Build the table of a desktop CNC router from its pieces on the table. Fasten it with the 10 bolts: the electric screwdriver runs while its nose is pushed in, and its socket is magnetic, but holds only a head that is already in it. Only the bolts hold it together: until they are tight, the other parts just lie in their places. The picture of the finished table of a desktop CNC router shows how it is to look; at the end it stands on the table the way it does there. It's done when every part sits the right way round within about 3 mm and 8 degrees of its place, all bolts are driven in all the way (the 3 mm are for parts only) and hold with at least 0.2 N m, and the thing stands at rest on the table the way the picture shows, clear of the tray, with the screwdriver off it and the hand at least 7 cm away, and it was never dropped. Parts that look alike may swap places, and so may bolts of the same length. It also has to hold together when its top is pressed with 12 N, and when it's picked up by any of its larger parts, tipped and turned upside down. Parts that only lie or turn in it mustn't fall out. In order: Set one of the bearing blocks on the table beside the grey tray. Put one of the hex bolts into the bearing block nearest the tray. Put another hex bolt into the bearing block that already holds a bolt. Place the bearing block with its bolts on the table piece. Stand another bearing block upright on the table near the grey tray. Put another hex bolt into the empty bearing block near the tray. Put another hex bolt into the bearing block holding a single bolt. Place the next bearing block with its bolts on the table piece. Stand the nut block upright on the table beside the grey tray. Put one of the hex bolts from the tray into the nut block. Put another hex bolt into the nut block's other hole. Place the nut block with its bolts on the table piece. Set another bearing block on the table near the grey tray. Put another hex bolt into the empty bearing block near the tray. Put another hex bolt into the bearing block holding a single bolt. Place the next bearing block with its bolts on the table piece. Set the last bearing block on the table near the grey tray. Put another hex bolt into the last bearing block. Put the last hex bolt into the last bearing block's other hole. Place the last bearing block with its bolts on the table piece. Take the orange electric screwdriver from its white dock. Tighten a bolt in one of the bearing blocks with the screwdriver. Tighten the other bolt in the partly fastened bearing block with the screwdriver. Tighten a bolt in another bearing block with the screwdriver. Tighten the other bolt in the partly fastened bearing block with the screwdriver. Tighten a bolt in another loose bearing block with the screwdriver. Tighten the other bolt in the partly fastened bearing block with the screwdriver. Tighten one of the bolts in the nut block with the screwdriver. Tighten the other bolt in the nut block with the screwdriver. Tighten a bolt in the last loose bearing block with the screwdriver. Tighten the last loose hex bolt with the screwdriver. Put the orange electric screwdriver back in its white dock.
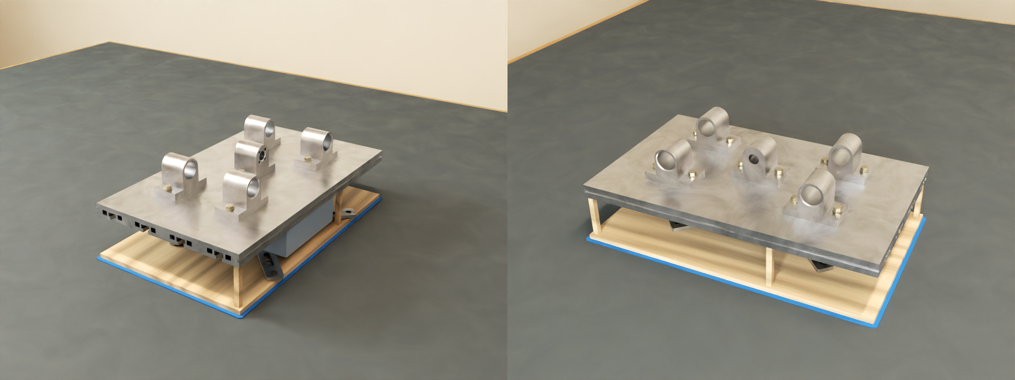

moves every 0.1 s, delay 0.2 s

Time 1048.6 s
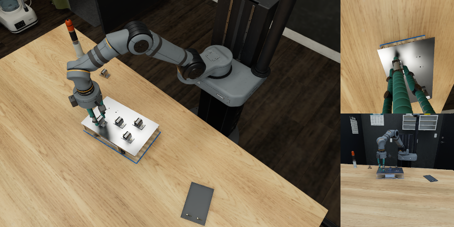C556 R420747415500600500506500600034e472653434

hold
hold
hold
hold
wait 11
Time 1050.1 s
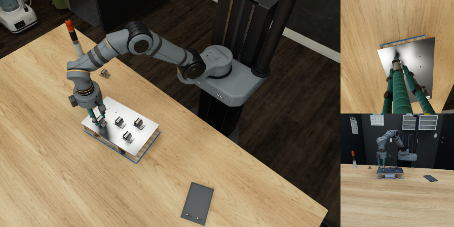C556 R420747415500600500506500600034e472653434

hold
hold
hold
hold
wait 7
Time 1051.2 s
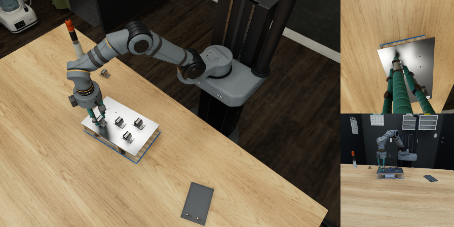C556 R420747415500600500506500600034e472653434

hold
hold
hold
hold
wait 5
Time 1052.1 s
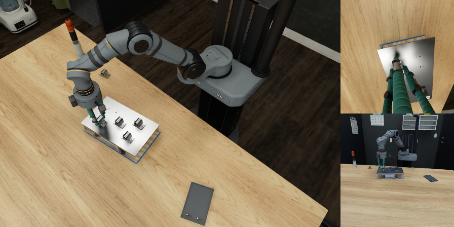C556 R420747415500600500506500600034e472653434

hold
hold
hold
hold
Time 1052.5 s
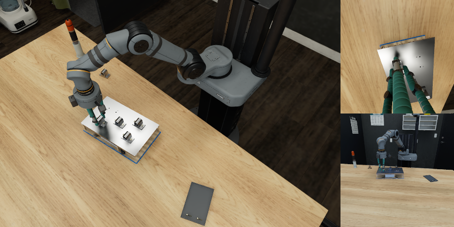C556 R420747415500600500506500600034e472653434

hold
hold
hold
hold
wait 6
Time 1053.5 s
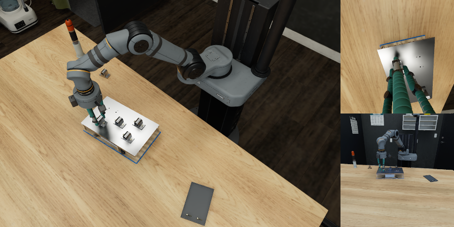C556 R420747415500600500506500600034e472653434

hold
hold
hold
hold
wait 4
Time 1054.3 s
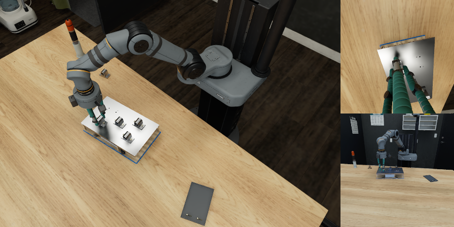C556 R420747415500600500506500600034e472653434

hold
hold
hold
hold
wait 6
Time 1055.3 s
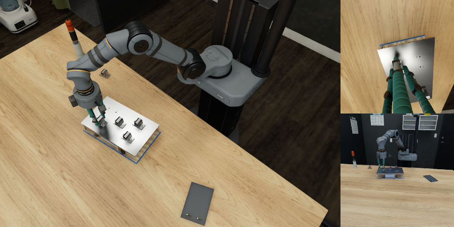C556 R420747415500600500506500600034e472653434

hold
hold
hold
hold
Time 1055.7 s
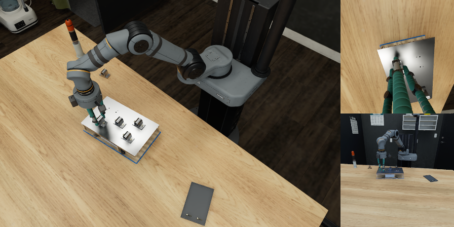C556 R420747415500600500506500600034e472653434

hold
hold
hold
hold
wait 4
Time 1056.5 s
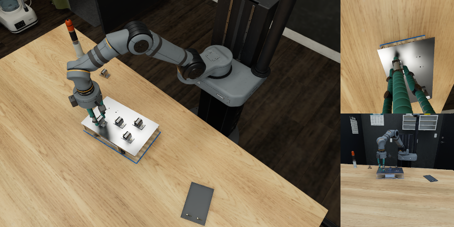C556 R420747415500600500506500600034e472653434

hold
hold
hold
hold
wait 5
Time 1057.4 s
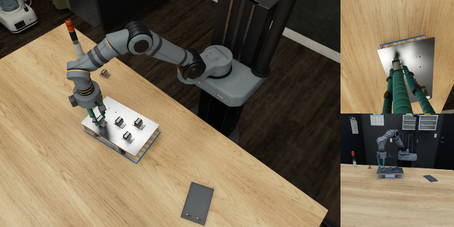C556 R420747415500600500506500600034e472653434

hold
hold
hold
hold
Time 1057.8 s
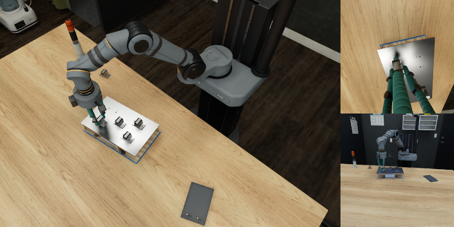C556 R420747415500600500506500600034e472653434

hold
hold
hold
hold
hold
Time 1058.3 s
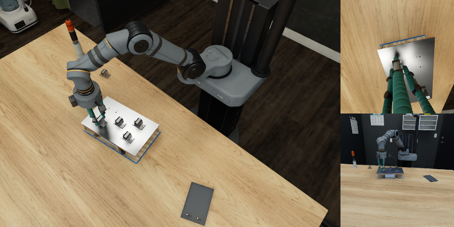C556 R420747415500600500506500600034e472653434

hold
hold
hold
hold
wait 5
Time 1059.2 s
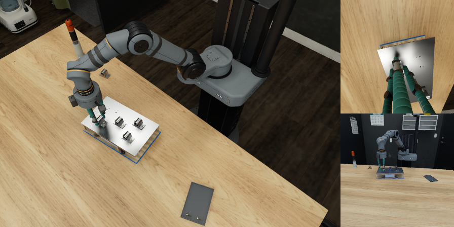C556 R420747415500600500506500600034e472653434

hold
hold
hold
hold
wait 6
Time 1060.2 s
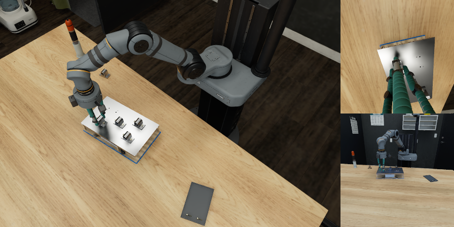C556 R420747415500600500506500600034e472653434

hold
hold
hold
hold
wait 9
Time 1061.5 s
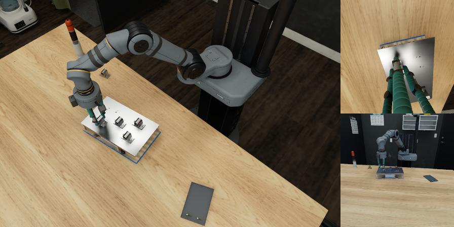C556 R420747415500600500506500600034e472653434

hold
hold
hold
hold
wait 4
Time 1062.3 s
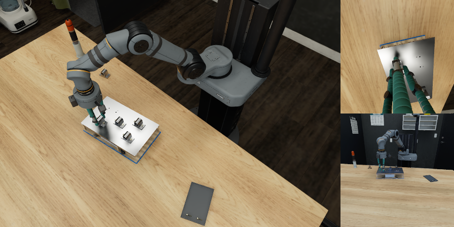C556 R420747415500600500506500600034e472653434

hold
hold
hold
hold
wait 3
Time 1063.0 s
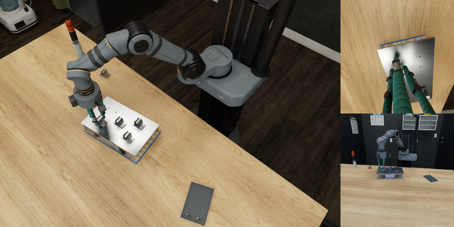C556 R420747415500600500506500600034e472653434

hold
hold
hold
hold
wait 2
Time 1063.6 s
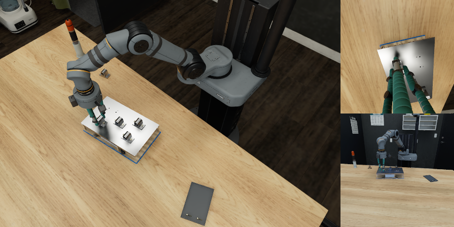C556 R420747415500600500506500600034e472653434

hold
hold
hold
hold
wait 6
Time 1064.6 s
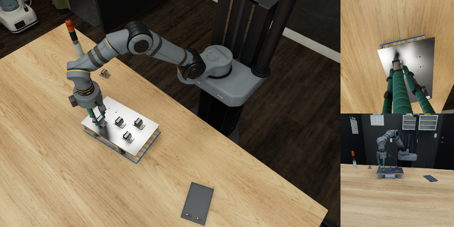C556 R420747415500600500506500600034e472653434

hold
hold
hold
hold
